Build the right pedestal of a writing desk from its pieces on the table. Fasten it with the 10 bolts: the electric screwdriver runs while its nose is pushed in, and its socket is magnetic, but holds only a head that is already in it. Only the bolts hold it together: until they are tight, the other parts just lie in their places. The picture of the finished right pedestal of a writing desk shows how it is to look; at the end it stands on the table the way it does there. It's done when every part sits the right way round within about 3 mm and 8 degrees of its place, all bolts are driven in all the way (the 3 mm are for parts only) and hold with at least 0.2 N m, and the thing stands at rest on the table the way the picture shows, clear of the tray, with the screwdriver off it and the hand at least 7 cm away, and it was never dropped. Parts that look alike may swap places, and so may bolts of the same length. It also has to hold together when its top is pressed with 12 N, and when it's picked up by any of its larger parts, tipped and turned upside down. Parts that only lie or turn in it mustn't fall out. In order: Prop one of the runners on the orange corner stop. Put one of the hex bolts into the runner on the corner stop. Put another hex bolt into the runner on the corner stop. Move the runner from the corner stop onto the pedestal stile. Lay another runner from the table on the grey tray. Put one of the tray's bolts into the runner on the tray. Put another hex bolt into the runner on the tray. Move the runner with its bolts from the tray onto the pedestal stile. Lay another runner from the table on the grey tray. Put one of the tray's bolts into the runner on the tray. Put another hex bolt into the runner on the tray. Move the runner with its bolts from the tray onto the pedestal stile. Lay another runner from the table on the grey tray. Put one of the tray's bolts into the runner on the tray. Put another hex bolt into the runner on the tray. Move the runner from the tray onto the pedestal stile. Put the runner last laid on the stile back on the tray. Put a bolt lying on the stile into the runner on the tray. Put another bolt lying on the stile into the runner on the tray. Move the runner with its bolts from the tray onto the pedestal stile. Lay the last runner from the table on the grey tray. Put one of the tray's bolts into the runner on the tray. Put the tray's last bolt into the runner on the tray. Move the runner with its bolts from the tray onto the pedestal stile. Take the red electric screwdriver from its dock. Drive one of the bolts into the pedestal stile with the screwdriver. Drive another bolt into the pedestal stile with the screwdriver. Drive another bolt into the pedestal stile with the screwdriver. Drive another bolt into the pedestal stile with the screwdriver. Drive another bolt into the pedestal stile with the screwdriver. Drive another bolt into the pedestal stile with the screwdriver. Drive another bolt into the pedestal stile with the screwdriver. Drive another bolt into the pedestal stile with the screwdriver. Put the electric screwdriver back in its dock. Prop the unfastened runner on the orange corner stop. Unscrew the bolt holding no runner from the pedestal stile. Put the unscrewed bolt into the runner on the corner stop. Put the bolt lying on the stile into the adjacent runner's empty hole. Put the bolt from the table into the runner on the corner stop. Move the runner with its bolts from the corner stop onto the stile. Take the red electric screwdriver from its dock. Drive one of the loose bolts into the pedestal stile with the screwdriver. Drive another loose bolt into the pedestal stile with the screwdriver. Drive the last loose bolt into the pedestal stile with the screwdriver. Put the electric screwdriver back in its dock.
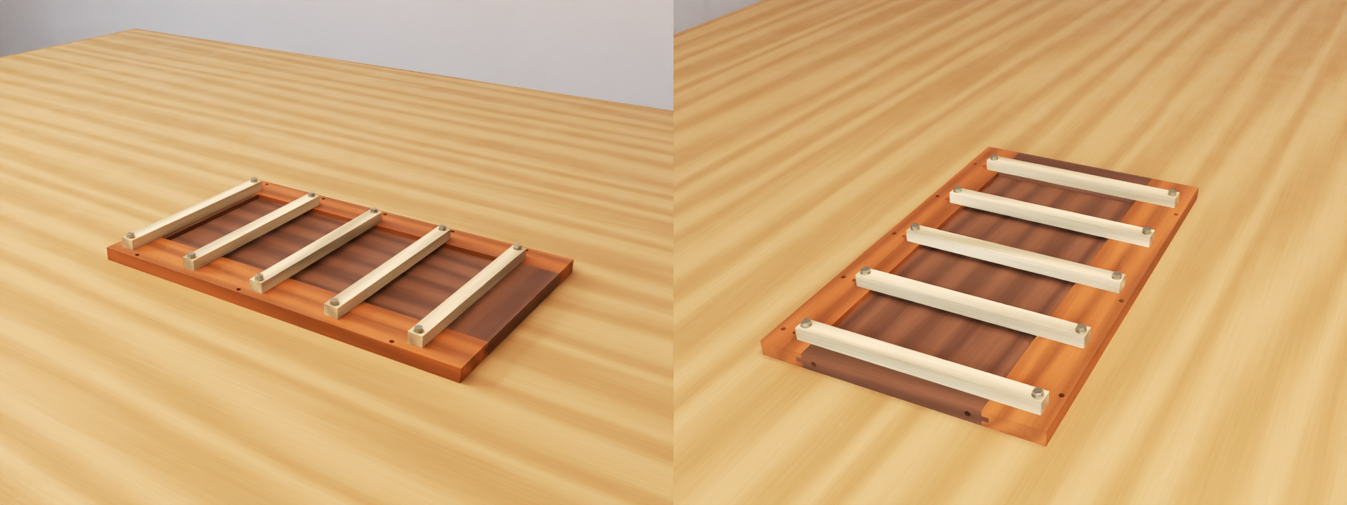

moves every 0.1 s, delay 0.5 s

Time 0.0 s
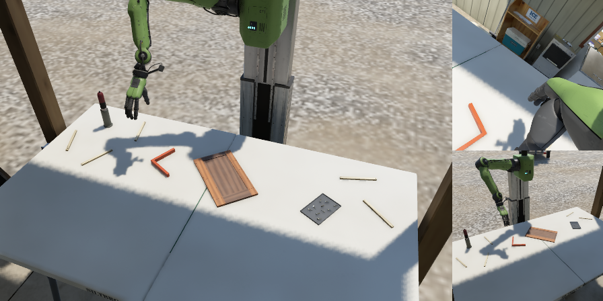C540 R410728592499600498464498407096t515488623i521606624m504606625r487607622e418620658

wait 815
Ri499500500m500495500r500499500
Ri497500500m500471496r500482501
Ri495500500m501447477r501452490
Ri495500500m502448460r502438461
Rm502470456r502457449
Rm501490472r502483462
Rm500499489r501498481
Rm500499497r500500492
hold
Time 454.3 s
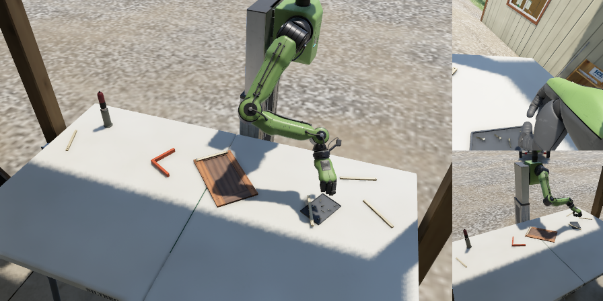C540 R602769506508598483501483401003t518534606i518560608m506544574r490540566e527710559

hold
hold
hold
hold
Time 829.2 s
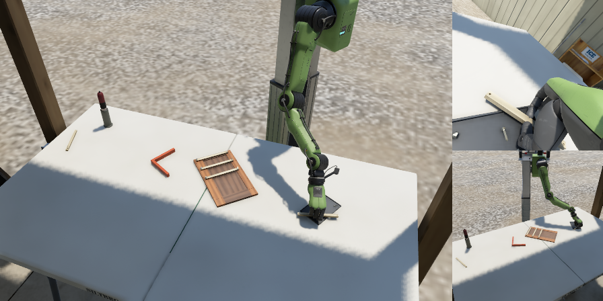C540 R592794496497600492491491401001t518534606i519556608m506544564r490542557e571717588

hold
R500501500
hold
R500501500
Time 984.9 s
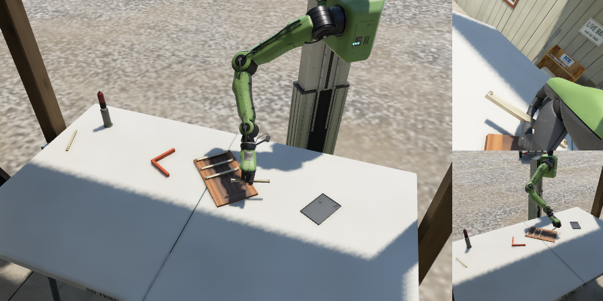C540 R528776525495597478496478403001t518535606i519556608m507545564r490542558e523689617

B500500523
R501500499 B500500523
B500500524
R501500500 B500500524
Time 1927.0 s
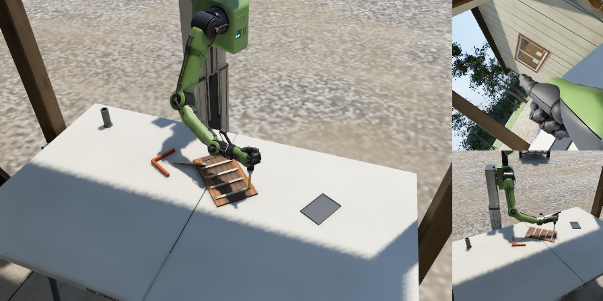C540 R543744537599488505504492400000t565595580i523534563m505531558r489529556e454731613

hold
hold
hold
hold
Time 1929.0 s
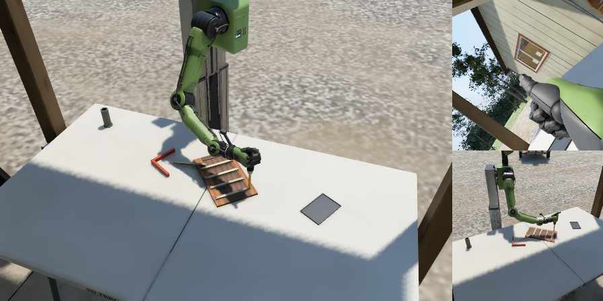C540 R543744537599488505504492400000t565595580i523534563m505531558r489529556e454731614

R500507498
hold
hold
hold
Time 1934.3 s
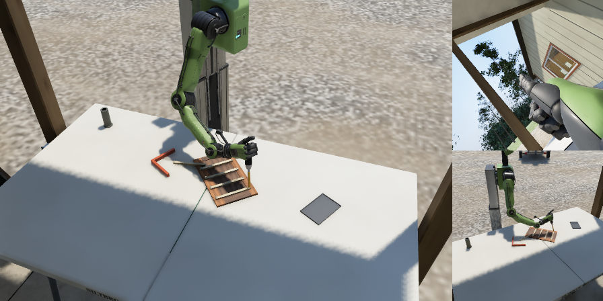C540 R540746554598486516509459409000t565595580i523534563m505530558r489529556e454734620

R500492499501498501500
R501491497502498501500t495503499
R501494498t493504499
hold
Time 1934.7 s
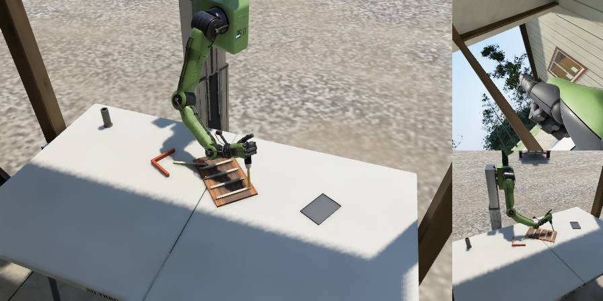C540 R539747557598486516508454412000t565595580i523534563m505530558r489529556e454734621

R500499500500500501500t495502499
hold
Rt497501500
Rt498501500
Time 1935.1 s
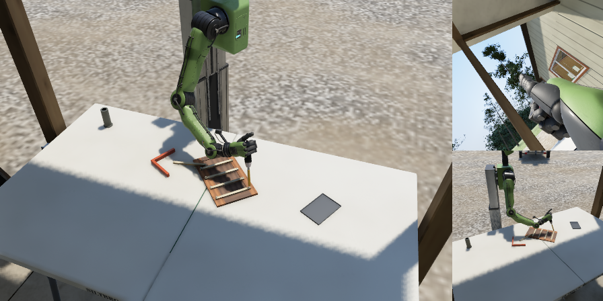C540 R539744556597486518510455411000t563596579i523534563m505530558r489529556e453733620

hold
hold
hold
hold
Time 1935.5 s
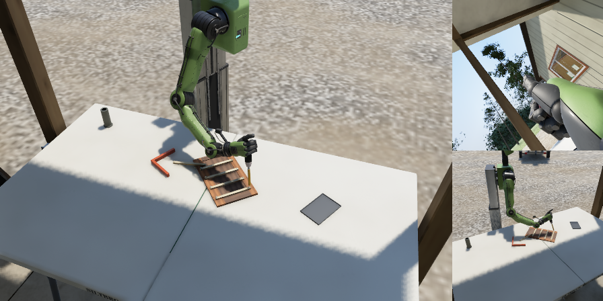C540 R539744556597486518510455411000t555600578i523534563m505530558r489529556e453733620

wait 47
R497494503498498500500
R493488505496495500500
R482484498498492501500
R470484488502489503500
R465486477507489505500
R465489470511492506500
R468491465513495505500
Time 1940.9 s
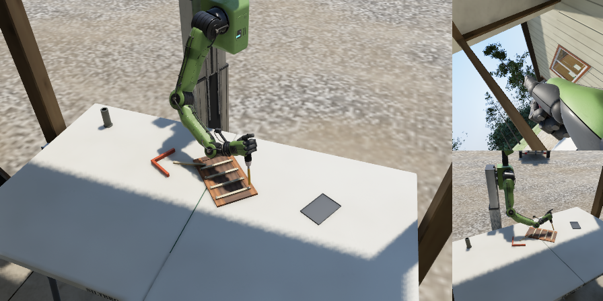C540 R538741557597486522513453413000t555600578i523534563m505530558r489529556e451732619

R471493463514499504500
R473495461515502504500
R475498461514505504500
R480503467511507502500
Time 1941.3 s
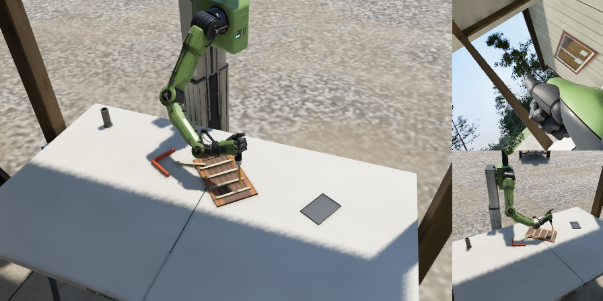C540 R524736549593489534528463412000t555600578i523534563m505530558r489529556e441722609

R485508474508508501500
R493512485505507501500
R499513494502506501500
R501510499
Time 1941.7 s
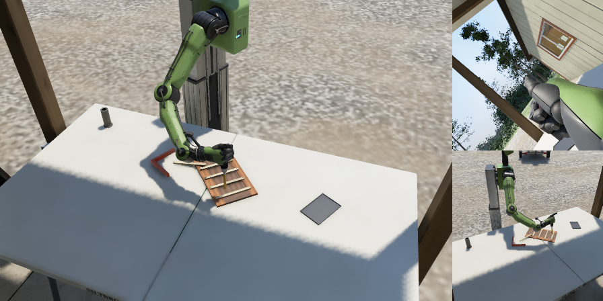C540 R512734532595487530528485405000t555600578i523534563m505530558r489529556e439714601

hold
R500500500
hold
hold
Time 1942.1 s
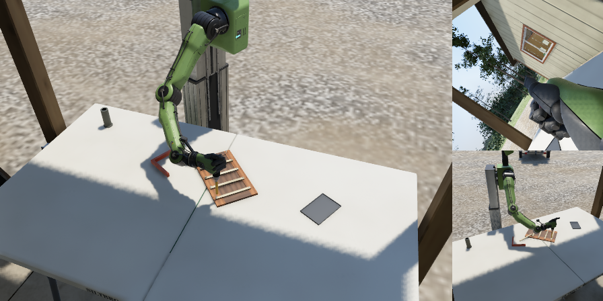C540 R508738524597486519518493402000t555600578i523534563m505530558r489529556e442716600

hold
hold
hold
hold
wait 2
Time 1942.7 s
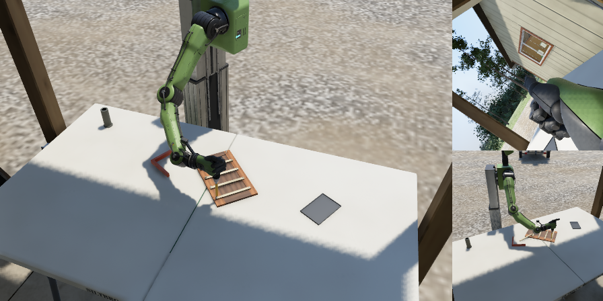C540 R507739524597486517517493402000t555600578i523534563m505530558r489529556e443716601

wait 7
R500500500
R499502501
R499502501499501500500
R499502500
hold
R499501501
hold
R500501501
hold
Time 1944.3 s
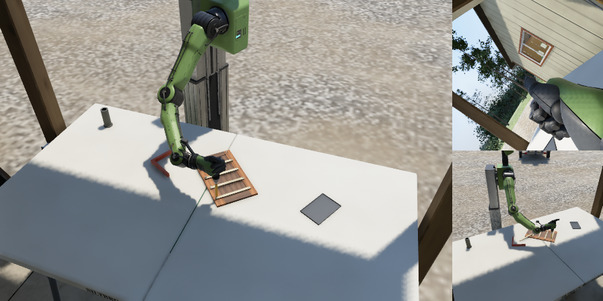C540 R507740524598486517516493402000t555600578i523534563m505530558r489529556e443717601

R500501500
hold
hold
hold
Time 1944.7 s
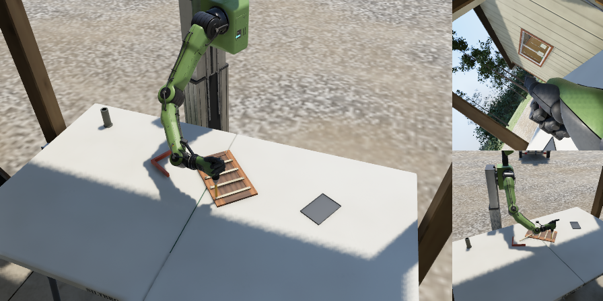C540 R507741524598486517516493401000t555600578i523534563m505530558r489529556e443717601

hold
R500500500500500500500
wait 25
R500501500
R501502500500501501500
R502504500
R501504499
R500504499500501500500
R499505499
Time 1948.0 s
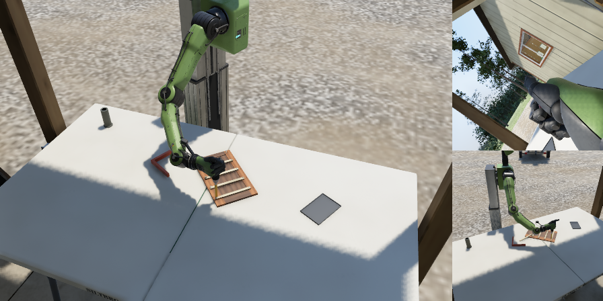C540 R507741524598486516515492401000t555600578i523534563m505530558r489529556e444717601

R499505499
R499505499501501499500
R499505499
R499505499500502499500
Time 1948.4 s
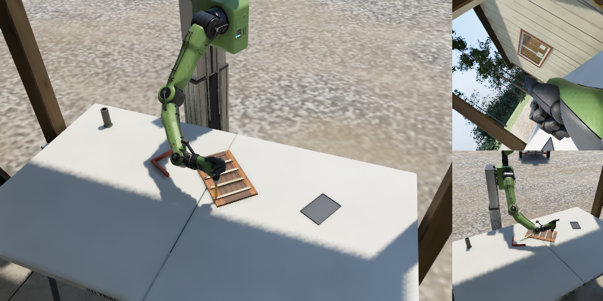C540 R507742524598487515514492401000t555600578i523534563m505530558r489529556e444717601

R499506500
R499506500
hold
R499505499
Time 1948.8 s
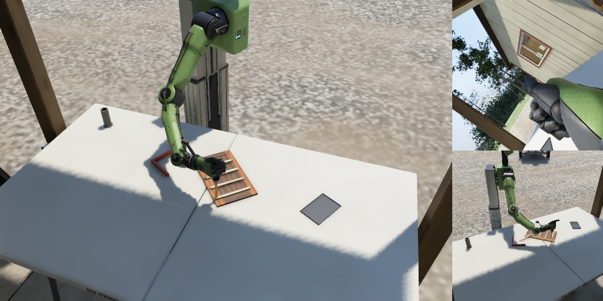C540 R507743524598488514514492401000t555600578i523535563m505531558r489529556e444718601

hold
hold
R499505500501500499500
hold
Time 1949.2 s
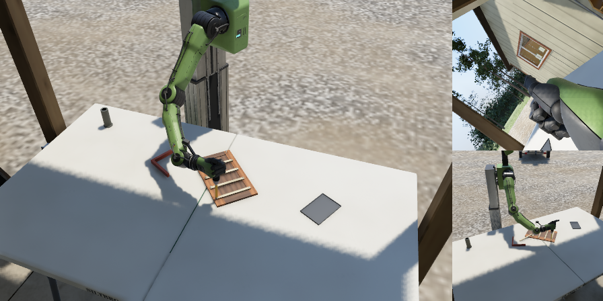C540 R507743524598488513512492401000t555600578i523535563m505531558r489529556e445718602

hold
hold
R499504499
hold
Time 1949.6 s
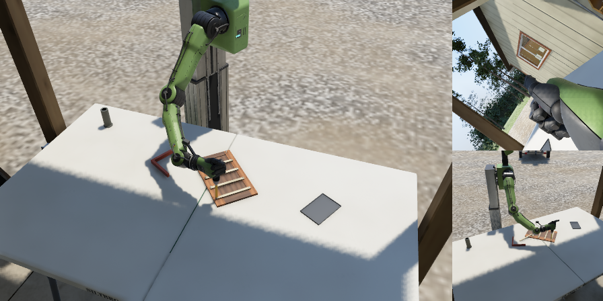C540 R508743524598488513512492401000t555600578i523535563m505531558r489529556e445718602

hold
R499505499
hold
hold
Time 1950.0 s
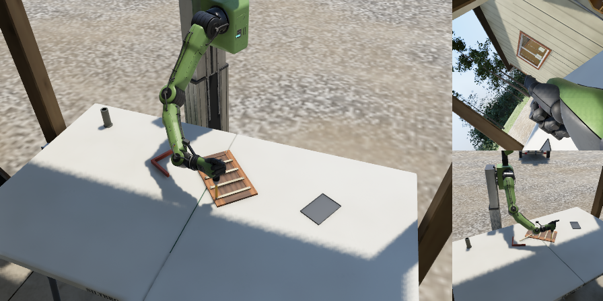C540 R508744524598488513512492401000t555600578i523535563m505531558r489529556e445718602

hold
R499505499
hold
R499505499501501499500
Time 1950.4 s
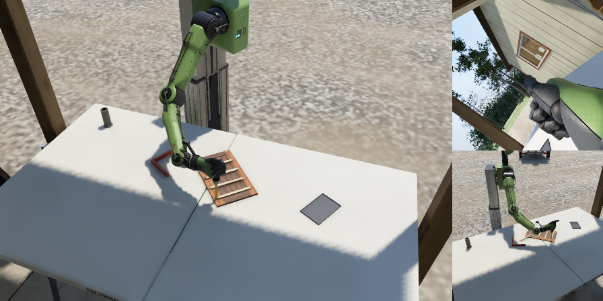C540 R508744524598488513512492401000t555600578i523535563m505531558r489529556e445718602

R499505500
hold
hold
hold
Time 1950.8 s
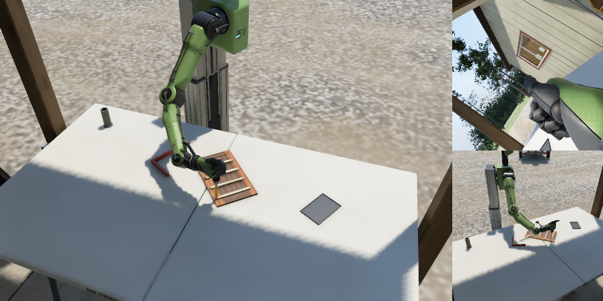C540 R508744524598488513512492401000t555600578i523535563m505531558r489529556e444719601

R498505500
hold
R499505500
hold
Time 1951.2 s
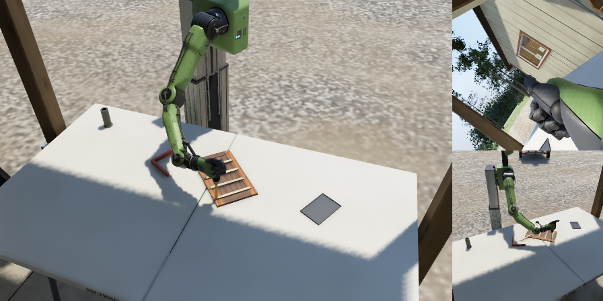C540 R508744524598489513512492401000t555600578i523535563m505531558r489529556e444719602

hold
hold
R499505499
hold
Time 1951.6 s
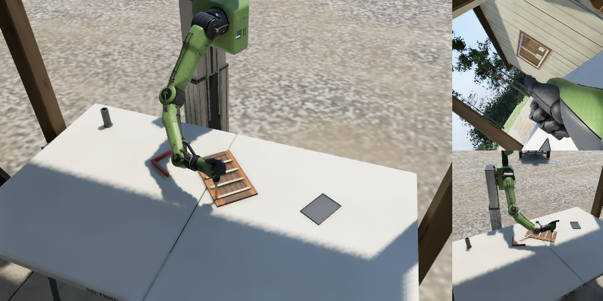C540 R508744524598489513512491401000t555600578i523535563m505531558r489529556e444719602

hold
R499505500501501498500
hold
hold
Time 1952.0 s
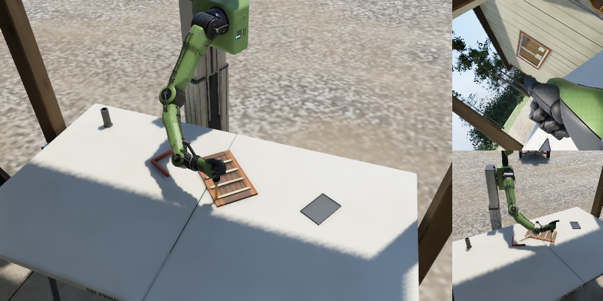C540 R508744524599488513512492401000t555600578i523535563m505531558r489529556e444719602

hold
R498505499
hold
hold
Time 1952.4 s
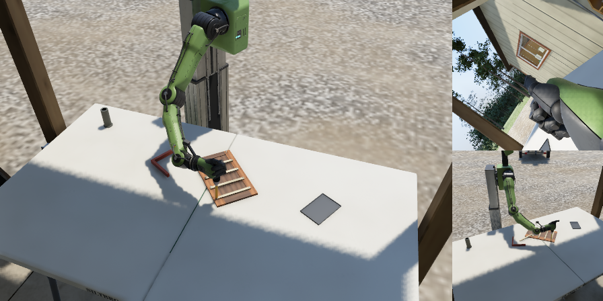C540 R508744524599488513512491401000t555600578i523535563m505531558r489529556e445719602

hold
hold
R498505500
hold
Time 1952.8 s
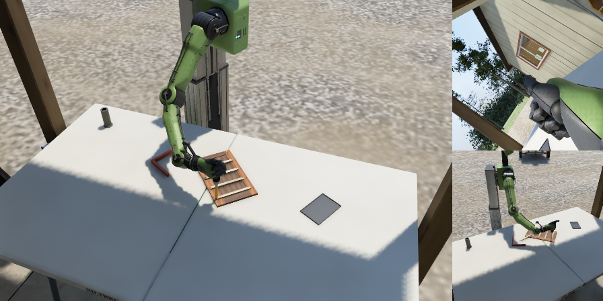C540 R508744523599488512511492401000t555600578i523535563m505531558r489529556e445719602

hold
R499505500
hold
hold
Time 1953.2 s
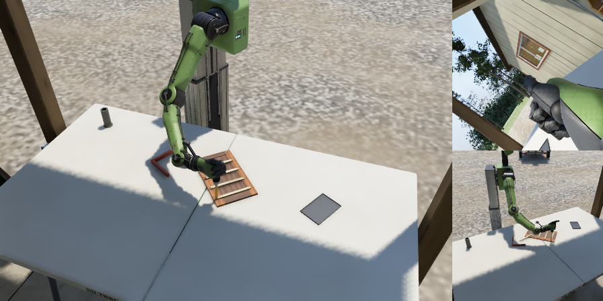C540 R508745523599488512511492401000t555600578i523535563m505531558r489529556e445719602

R498506499501502499500t502499500
Rt504498501r499503495
R499505499t507497501
Rt508496501
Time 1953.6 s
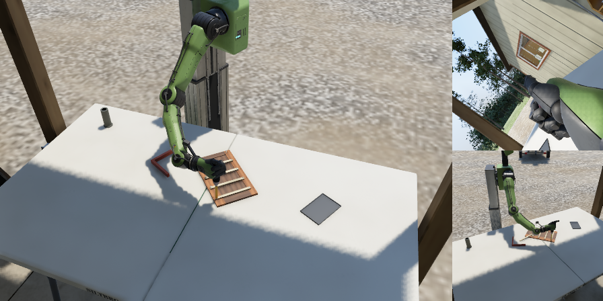C540 R508745524599488512511491401000t555600578i523534562m505531558r489529556e445719602

hold
hold
Rt497501500
Rt494503499
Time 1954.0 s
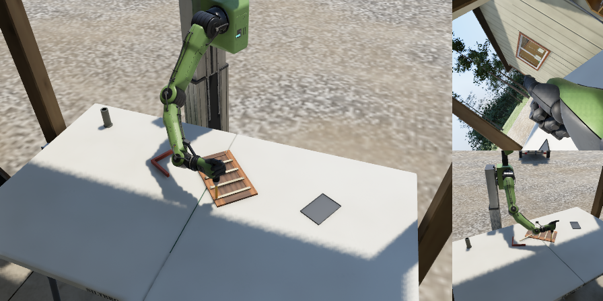C540 R508745524599489511511491401000t558599579i523535562m505531558r489529556e445719602

Rt493503499
hold
Rt496502499
hold
hold
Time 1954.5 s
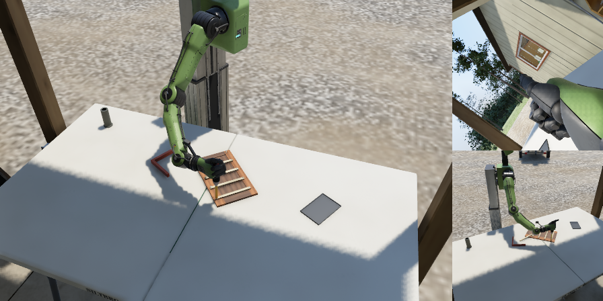C540 R508745523599489511510491401000t562596579i523535562m505531558r489529556e445719602

Rt499500500
Rt503499501
Rt506498501
hold
Rt504498501
Rt503498501
hold
R498505500501500498500
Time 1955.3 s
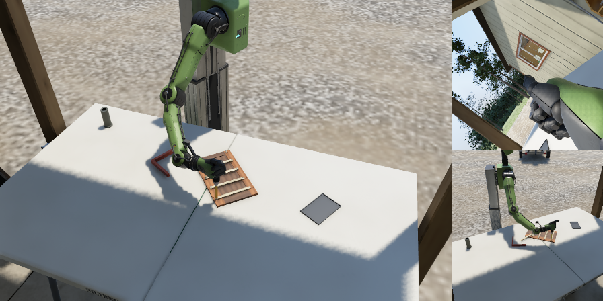C540 R508745523599489511510491401000t558599578i523535562m505531558r489529556e445719602

R498504502500499498500
R498502504499498498500
R498501506497497498500
R498501508496497498500
R498501509496497498500
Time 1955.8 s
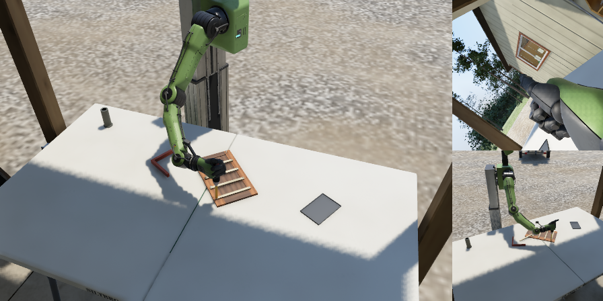C540 R508745524599488512511491401000t564596580i523535562m505531558r489529556e445719602

R497501509496497498500t496502499
R497502509496498498500t495503499
R498502509495498499500t494503499
R499502510495498499500t495502499
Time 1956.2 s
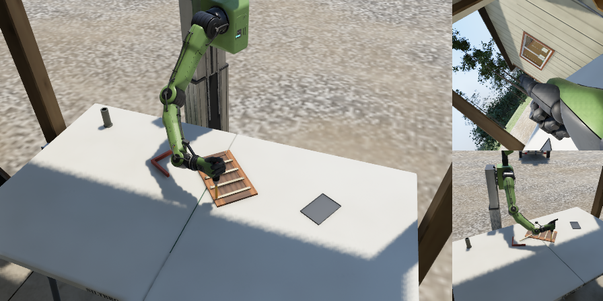C540 R507744526598488516514487402000t564596580i523535562m505531558r489529556e445719602

R498503510495498499500
R498503510495498499500t499500500
R498503509495498498500t499500500
R498503509495498498500
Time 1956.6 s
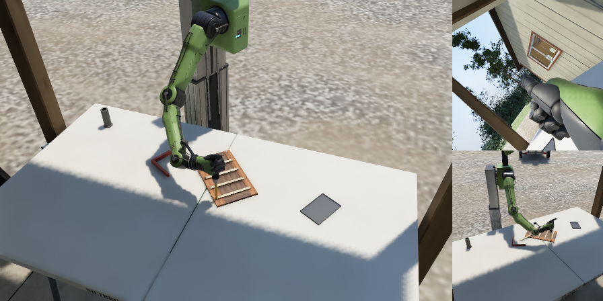C540 R506744530597488519517480403000t561598579i523535562m505531558r489529556e445719603

R498503509495499499500t498501499
R498503509495499499500
R498503509495499499500
R498504509495499499500
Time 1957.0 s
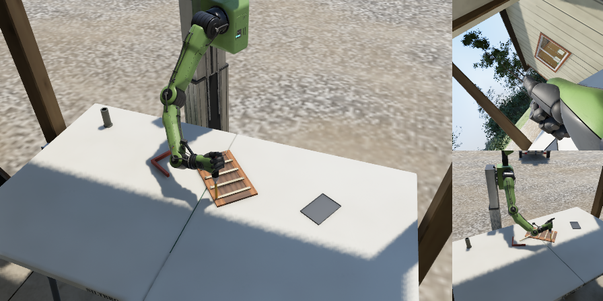C540 R506745534597489523519472406000t557599578i523535562m505531558r489529556e445720604

R498504509495499499500t499500500
R498504509494500498500
R499504508494500498500
R499504508495500499500
